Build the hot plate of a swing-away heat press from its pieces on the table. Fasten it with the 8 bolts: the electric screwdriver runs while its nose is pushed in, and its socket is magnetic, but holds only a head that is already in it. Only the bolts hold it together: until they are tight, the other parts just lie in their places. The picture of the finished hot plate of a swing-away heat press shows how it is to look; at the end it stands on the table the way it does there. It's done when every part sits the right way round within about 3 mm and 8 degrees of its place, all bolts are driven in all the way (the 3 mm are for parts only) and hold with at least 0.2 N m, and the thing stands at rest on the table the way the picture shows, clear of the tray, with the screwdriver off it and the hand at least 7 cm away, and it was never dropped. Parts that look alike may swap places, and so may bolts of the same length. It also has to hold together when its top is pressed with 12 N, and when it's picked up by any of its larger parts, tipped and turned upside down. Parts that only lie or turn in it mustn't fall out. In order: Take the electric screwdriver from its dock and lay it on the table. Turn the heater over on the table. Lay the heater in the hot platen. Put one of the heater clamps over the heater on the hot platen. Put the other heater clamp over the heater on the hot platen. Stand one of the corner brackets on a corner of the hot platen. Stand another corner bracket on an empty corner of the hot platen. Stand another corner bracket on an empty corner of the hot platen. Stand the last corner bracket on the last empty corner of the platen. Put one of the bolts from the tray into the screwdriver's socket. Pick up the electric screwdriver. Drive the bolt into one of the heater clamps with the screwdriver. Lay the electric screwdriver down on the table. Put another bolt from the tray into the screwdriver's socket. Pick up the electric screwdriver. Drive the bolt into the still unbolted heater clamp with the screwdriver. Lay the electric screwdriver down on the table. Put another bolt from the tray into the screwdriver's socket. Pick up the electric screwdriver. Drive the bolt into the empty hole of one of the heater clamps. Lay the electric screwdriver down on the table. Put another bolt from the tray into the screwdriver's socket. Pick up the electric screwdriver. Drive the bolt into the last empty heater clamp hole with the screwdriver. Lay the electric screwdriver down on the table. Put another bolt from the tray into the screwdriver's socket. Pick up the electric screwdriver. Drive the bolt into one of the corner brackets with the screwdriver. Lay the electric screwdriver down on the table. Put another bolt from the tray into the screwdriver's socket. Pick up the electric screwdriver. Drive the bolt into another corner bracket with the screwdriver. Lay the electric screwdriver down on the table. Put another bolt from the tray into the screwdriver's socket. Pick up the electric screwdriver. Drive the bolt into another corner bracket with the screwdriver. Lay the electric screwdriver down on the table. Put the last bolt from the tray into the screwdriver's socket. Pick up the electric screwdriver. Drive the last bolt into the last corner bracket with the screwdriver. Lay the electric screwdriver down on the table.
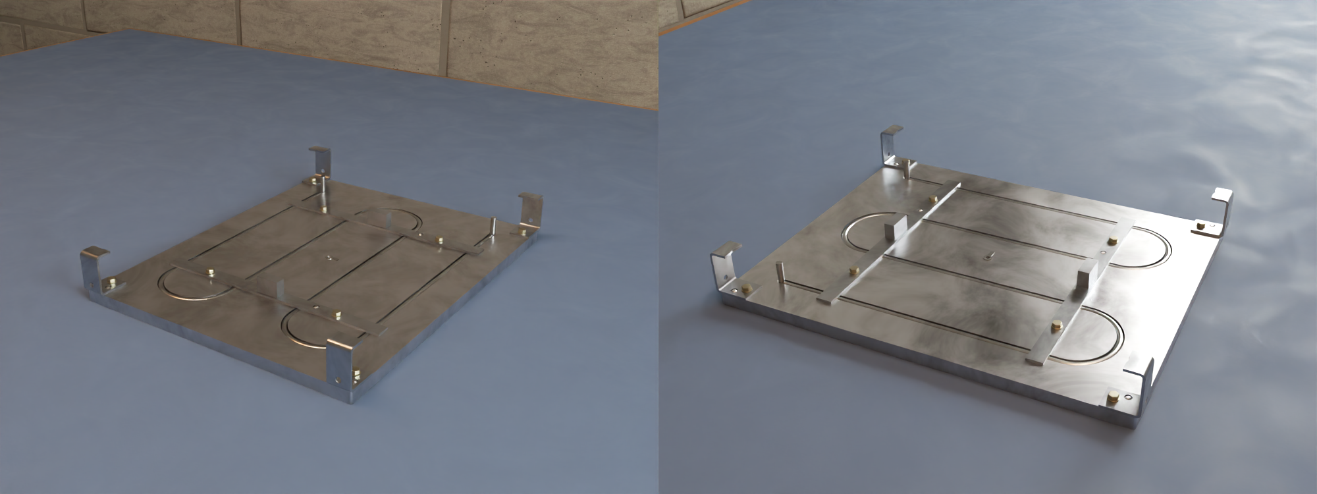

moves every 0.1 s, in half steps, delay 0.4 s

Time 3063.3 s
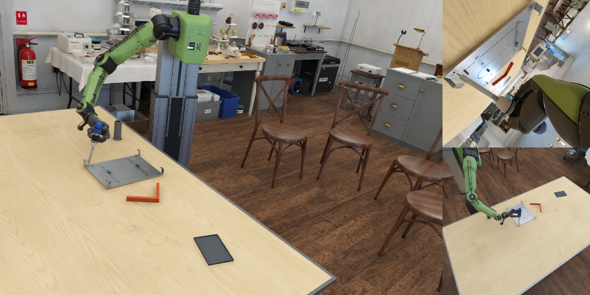C524 R388686651502504400598521503025t516529623i523569625m507569624r490543556e372629752

hold
hold
hold
hold
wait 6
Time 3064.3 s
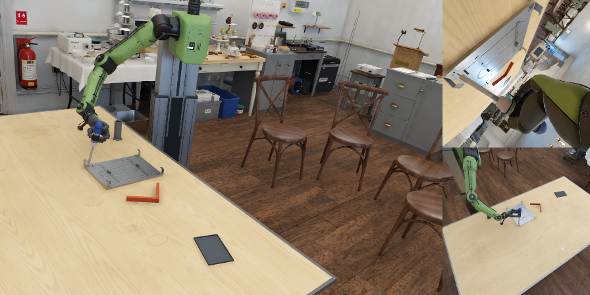C524 R388686651502504400598521503025t516529623i523569625m507569624r490543556e372629752

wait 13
Ri499488497
hold
hold
Rm499487495
R500502502
R500506502500502502500
R500508500500504502500
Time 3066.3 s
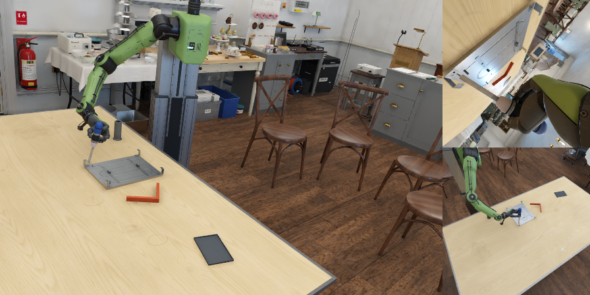C524 R388686651502504400598521503025t516529623i524569625m507569624r490543556e372629752

R502506498
R502504500500502500500
hold
hold
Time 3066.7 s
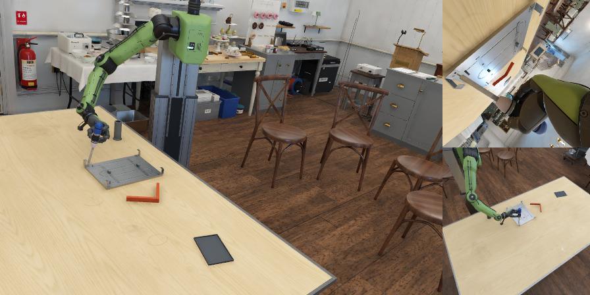C524 R388687652502504400598521503025t516529623i524569625m507569624r490543556e372629753

hold
hold
hold
hold
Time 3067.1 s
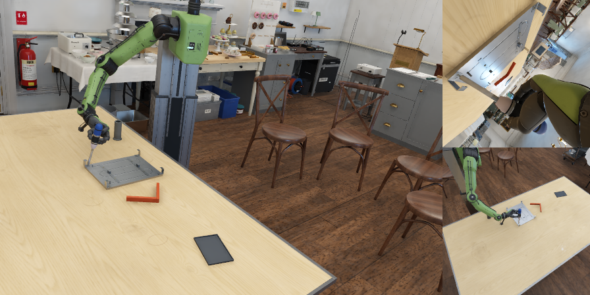C524 R388688652500504400598522501025t516529623i524569625m507569624r490543556e373630753

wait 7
R500500500
R498502500502502500500
R496502501500502498500
R495500503499500496500
R495498503499498494500
R495498503499500494500
R493498503497500493500
R493498503497500495500
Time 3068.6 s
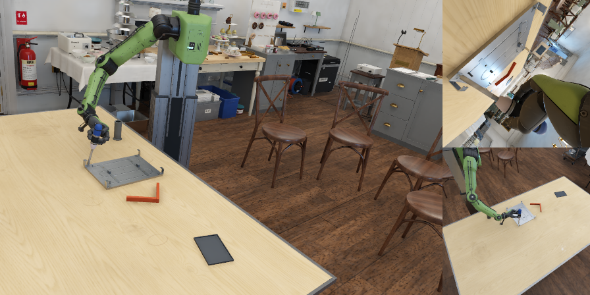C524 R388689652499504400598521500025t516529623i524569625m507569624r490543556e373631753

R493498503497500495500
R493498503499500494500
R493498503499500494500
R493498503497500493500
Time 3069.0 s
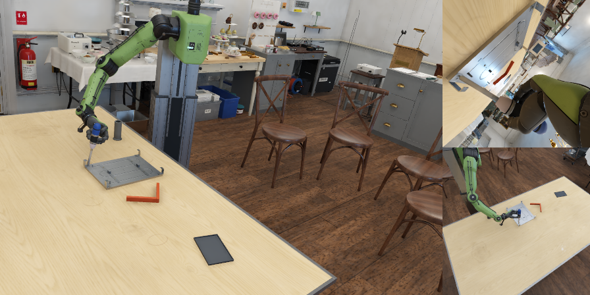C524 R386688652500503400599517501025t516529623i524569625m507569624r490543556e374632752

R495498503497500493500
R495498503497500495500
R495498503497500495500
R495498503497500493500
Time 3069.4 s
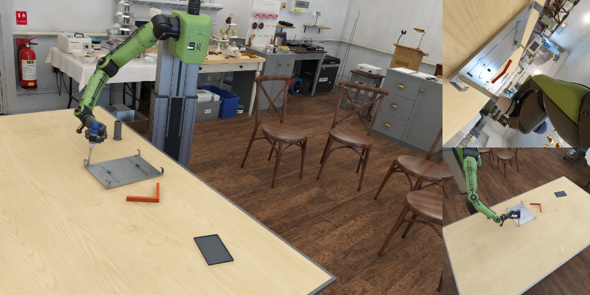C524 R385688653501502400599513501025t516529623i524569625m507569624r490543556e375632751

R495498503499500494500
R495500503499500494500
R495500503497500493500
R495500503497502495500
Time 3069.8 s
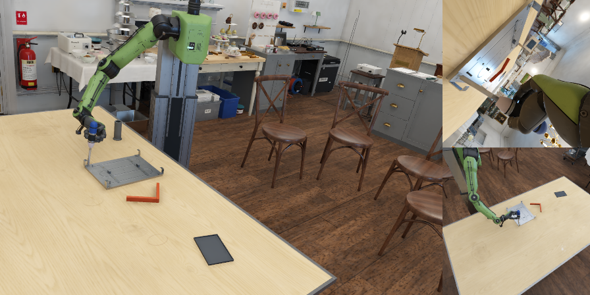C524 R384688653501499400600509501025t516529623i524569625m507569624r490543556e376634750

hold
R498498502500500498500
hold
R500500500
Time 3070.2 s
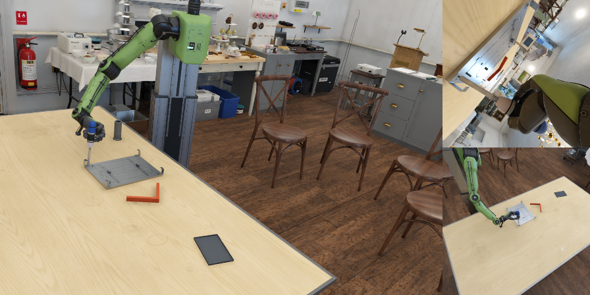C524 R382688654501498400600504501025t516529623i524569625m507569624r490543556e378635749

R500502500500502500500
hold
hold
hold
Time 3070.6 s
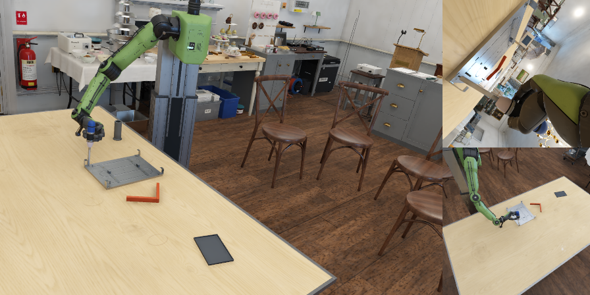C524 R382688654501497400600503501025t516529623i524569625m507569624r490543556e378635749

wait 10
Rt502523492i499487497
hold
hold
Ri498487496
hold
hold
Rm499488496
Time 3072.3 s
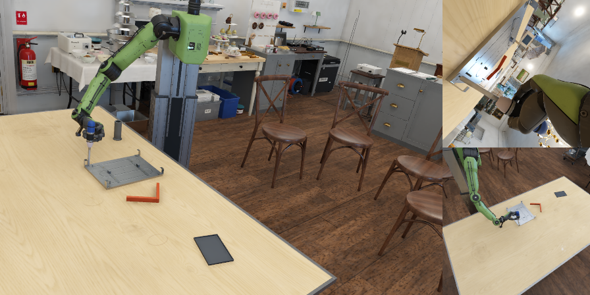C524 R382688654500497400600502500025t516529623i524569625m507569624r490543556e379636749

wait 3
R500500500t503530487i499484495m500485494
R498502498502502500500t503532487i498483495m499484494
R498502498504502501500t503535485i498480494m499481493
hold
R500504500
R498506500
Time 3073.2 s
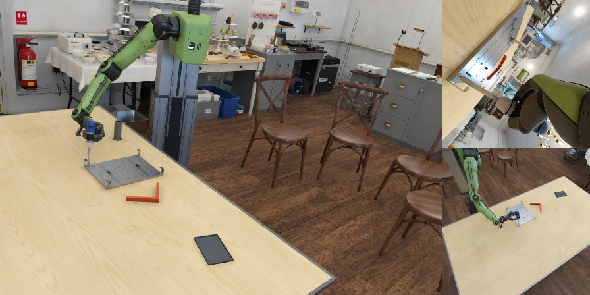C524 R382688654500497400600503500025t516528623i523568625m506568624r490543556e378636749

R498506502502502500500t504536484
R500506502
R500508502
R500508500500502500500
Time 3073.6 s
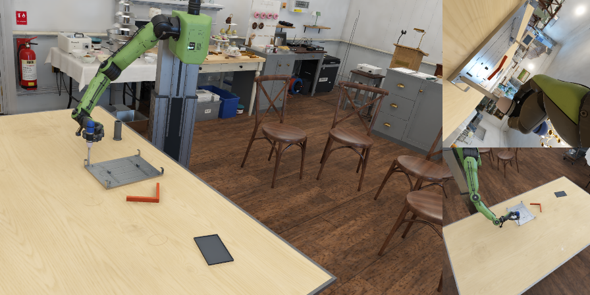C524 R382689654500499400600503500025t515528624i523568625m506567624r490543556e378635749

R498508500
R500508500502502500500
hold
hold
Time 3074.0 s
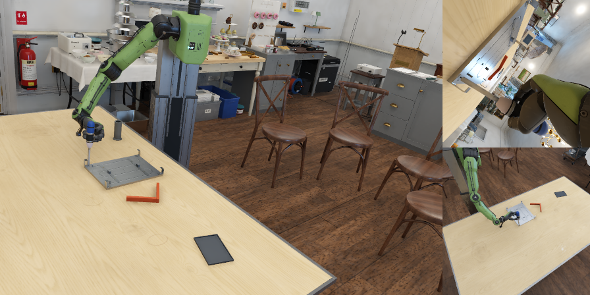C524 R382689654499499400600503499025t515528624i523567625m506567624r490543556e379636749

R498508502
hold
hold
hold
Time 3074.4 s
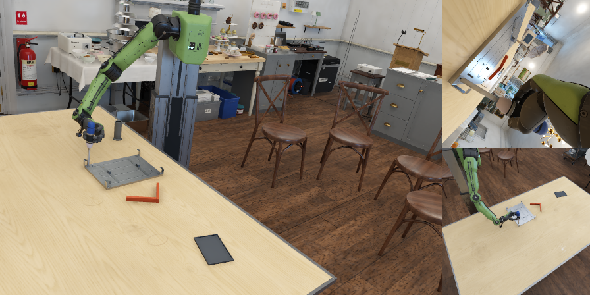C524 R382690654498499400600502498025t514528624i523567625m506567624r490543556e379636749

R498508502500502500500
hold
Rt506536484
hold
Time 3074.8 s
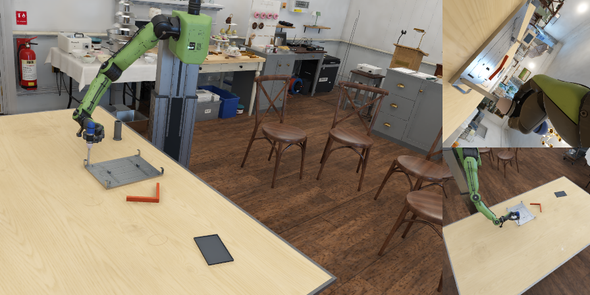C524 R382690654498499400600502498025t514528624i523567625m506567624r490543556e379636749

hold
R498508502
Rm500483493
hold
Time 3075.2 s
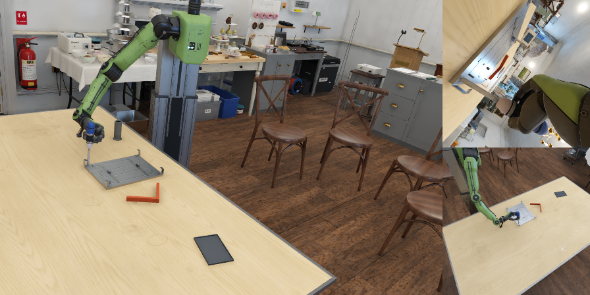C524 R382690654498498400600502498025t514528624i523567625m506567624r490543556e380637748

hold
R500508502502502500500
hold
hold
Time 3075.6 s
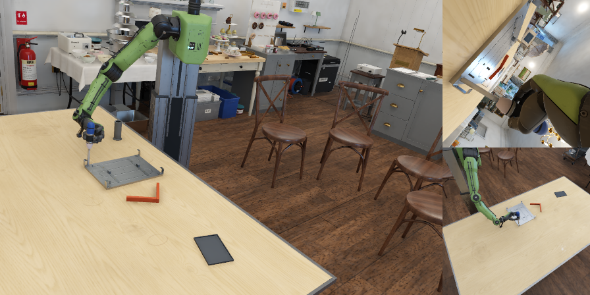C524 R382690654497498400600502497025t515528624i523567625m506567624r490543556e380637748

hold
hold
R498508502
hold
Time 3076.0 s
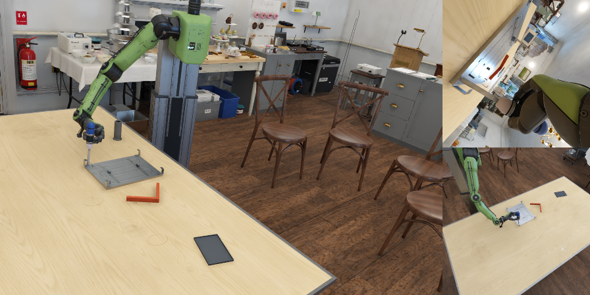C524 R382690654497498400600502497025t515528624i523567625m506567624r490543556e380637748

hold
hold
hold
R498508502t506537484
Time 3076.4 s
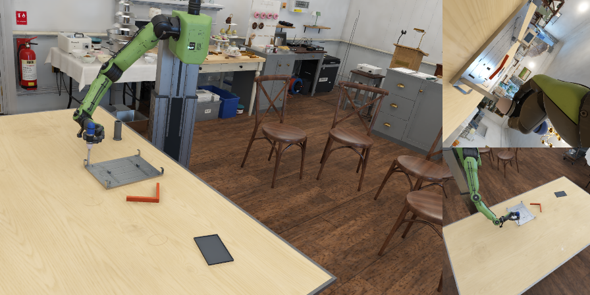C524 R382690654497498400600502497025t515528624i523567625m506567624r490543556e380637748

R497508504502502500500t507533485i498484494m499488496
Rt507533484
R501506504
R501508504
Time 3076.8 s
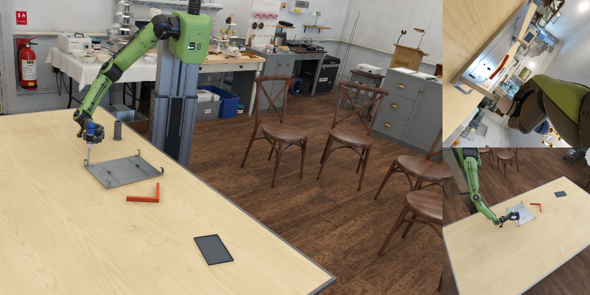C524 R382690654497498400600503497014t514533623i523562624m506561622r490544555e380637748

hold
hold
Rt507534484
hold
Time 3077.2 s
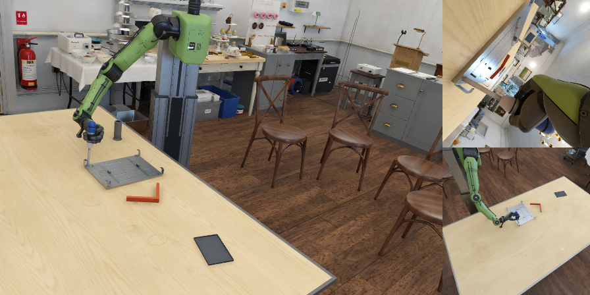C524 R381691654497498400600503496013t515533623i523562624m505560623r490544556e380637748

hold
hold
hold
Rt507533484
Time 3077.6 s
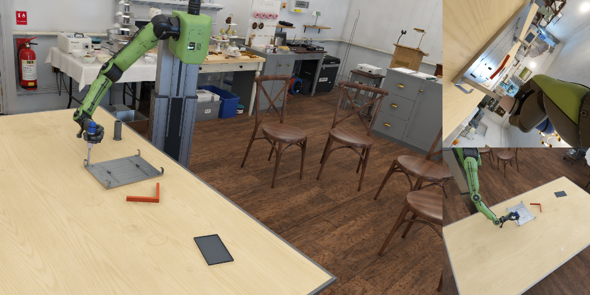C524 R382691654497498400600503497013t515533623i523562624m505559623r490544555e380637748

Rt507534483
hold
hold
Rt506534484
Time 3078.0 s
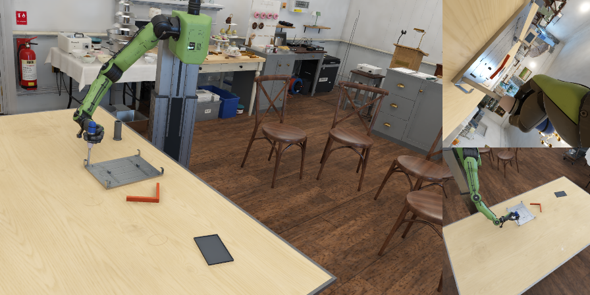C524 R382691654497497400600503497013t515533623i523562624m505559623r490544555e380637748

Rt506533484
hold
Rt507534484i498484494m500491496
hold
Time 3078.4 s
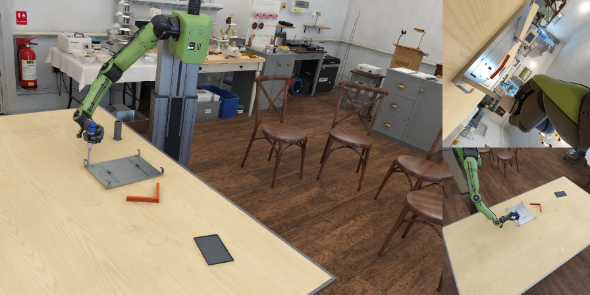C524 R382691654497497400600504496013t515533623i523562624m505559623r490544555e380637748

hold
Rt506533484
Rt506534483
Rt506533484
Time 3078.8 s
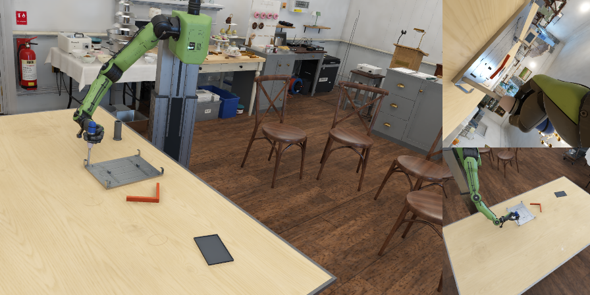C524 R382691654497497400600504496013t515533623i523562624m505559623r490544556e380637748

hold
Rt506534483
hold
Ri497483493
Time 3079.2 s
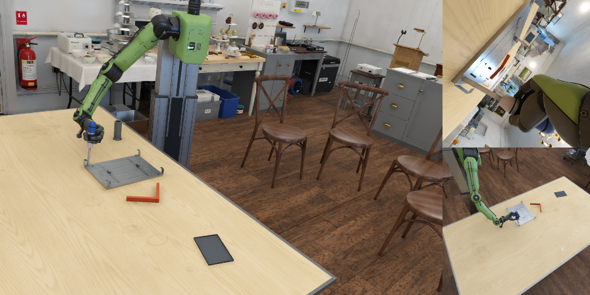C524 R382691654497497400600504496013t515533623i523562624m505559624r490544556e380637748

Rt506533484
hold
hold
hold
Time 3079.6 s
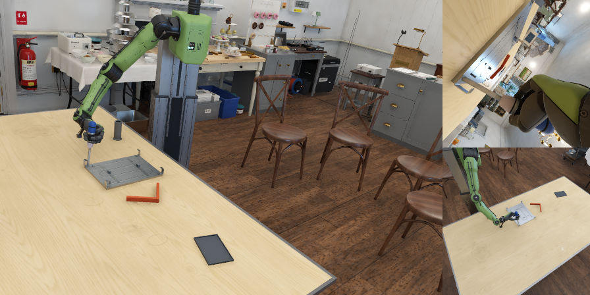C524 R382691653497497400600503496013t515533623i523562624m505559624r490544556e380637748

Rt506534483
Ri499484494
Rt506533484
hold
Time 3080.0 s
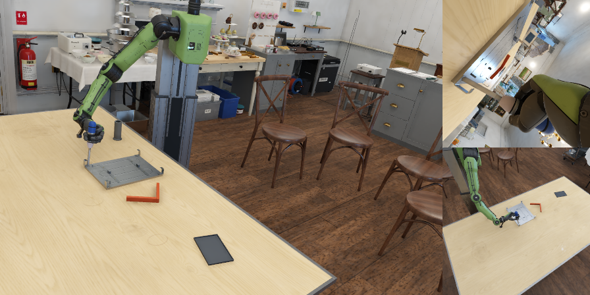C524 R382691654497497400600504496013t515533623i522562624m505559624r490544555e380637748

Rt506534483
hold
Ri497483493
hold
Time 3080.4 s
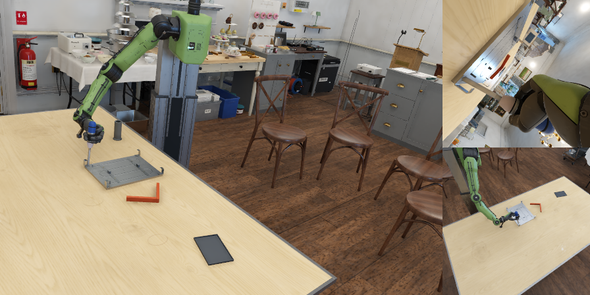C524 R382691654497497400600504496013t515533623i523562624m505559624r490544555e380637748

hold
Rt506533484i499484494
hold
R499508504504502499500t506534483
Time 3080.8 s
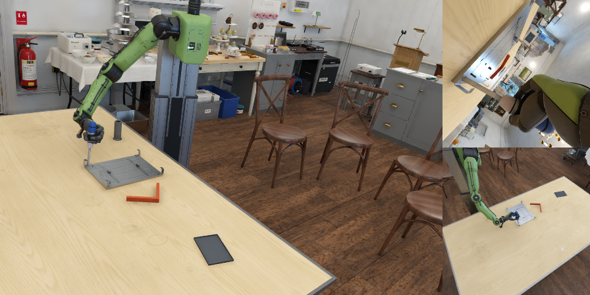C524 R382691653497497400600504496012t515533623i523562624m505559624r490544556e380637748

hold
R499510504i497483493
Rt506533484
R499510504t506534483
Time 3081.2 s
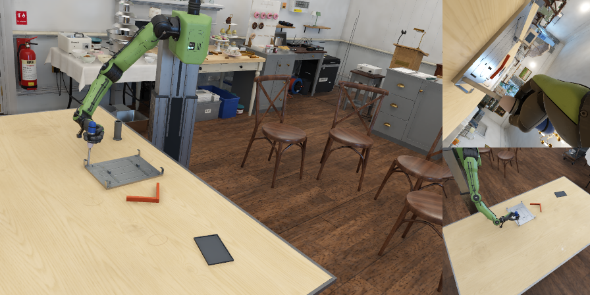C524 R382691654497497400600504496012t515533623i523562624m505559624r490544555e380637748

hold
R497510504504504499500t506533484i499484494
hold
Rt506534483
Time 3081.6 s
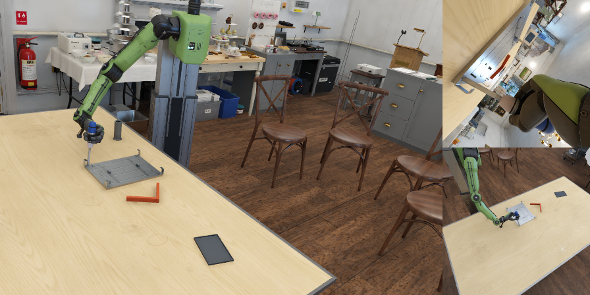C524 R382691654496497400600504496012t515533623i522561624m505559624r490544555e380637748

hold
hold
Rt506533484
hold
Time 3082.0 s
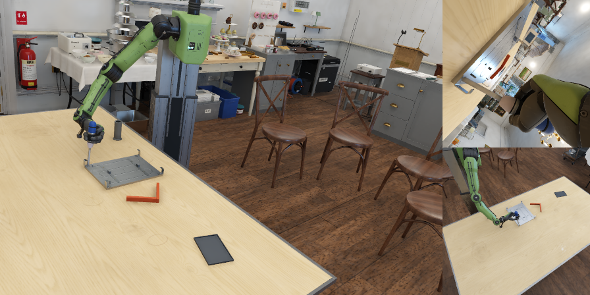C524 R382691654497497400600503496013t515533623i523561624m505559624r490544555e380637748

hold
Rt506534483
hold
hold
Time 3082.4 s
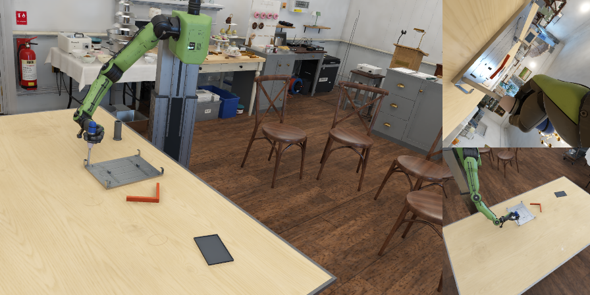C524 R382691654497497400600503496013t515533623i523561624m505559624r490544555e381637748

Rt506533484
hold
Rt506534483
hold
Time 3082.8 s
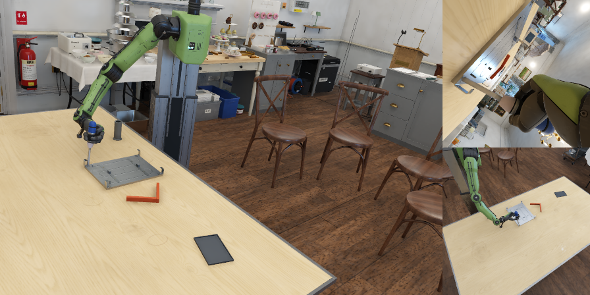C524 R382691654497497400600503496013t515533623i523561624m505559624r490544555e381637748

hold
hold
hold
hold
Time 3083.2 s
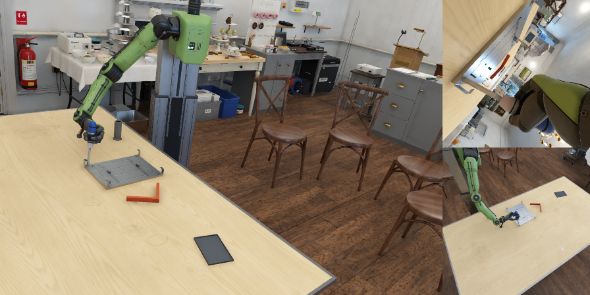C524 R382691654496497400600503496013t515533623i523561624m505559624r490544555e381637748

hold
hold
hold
hold
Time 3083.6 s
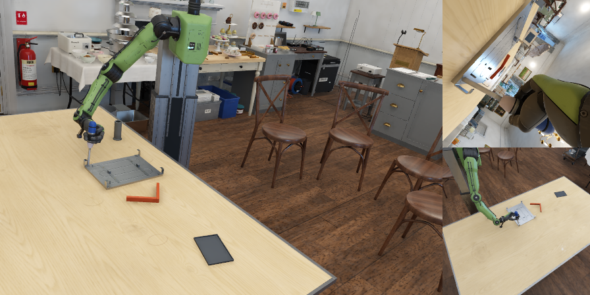C524 R382691654496497400600503496013t515533623i523561624m505559624r490544555e381637748

hold
hold
hold
hold
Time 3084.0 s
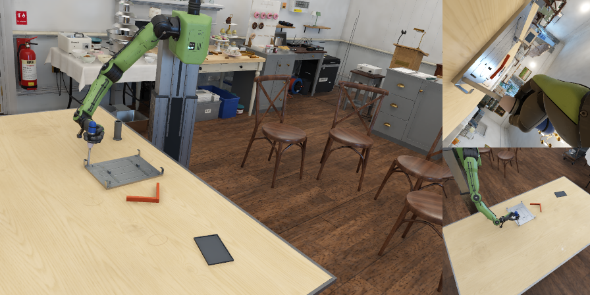C524 R382691654496497400600503496013t515533623i523561624m505559624r490544555e381637748

hold
hold
hold
hold
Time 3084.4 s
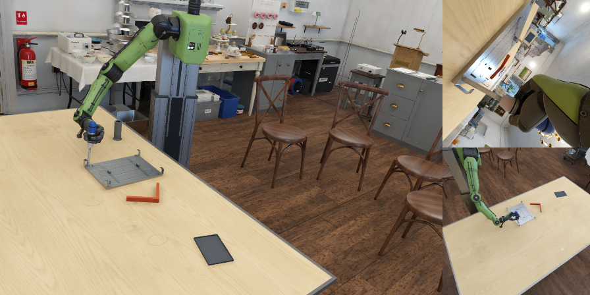C524 R382691654496497400600503496013t515533623i523561624m505559624r490544555e381637748

hold
hold
hold
hold
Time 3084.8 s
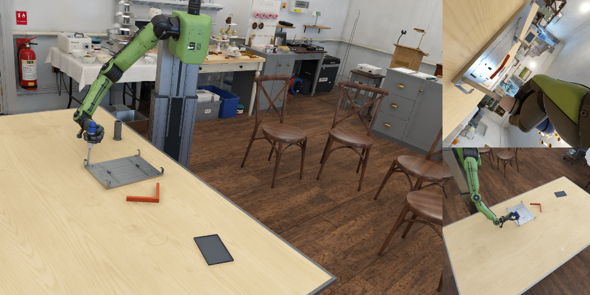C524 R382691654496497400600503496013t515533623i523561624m505559624r490544555e381637748

hold
hold
hold
hold
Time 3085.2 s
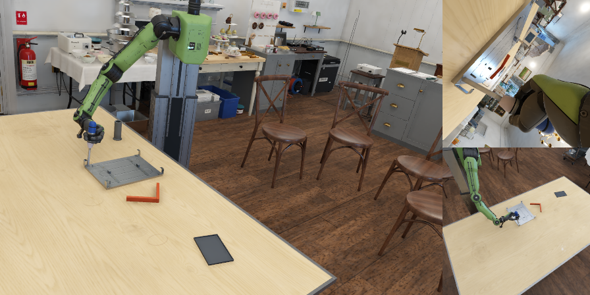C524 R382691654496497400600503496013t515533623i523561624m505559624r490544555e381637748

hold
hold
hold
hold
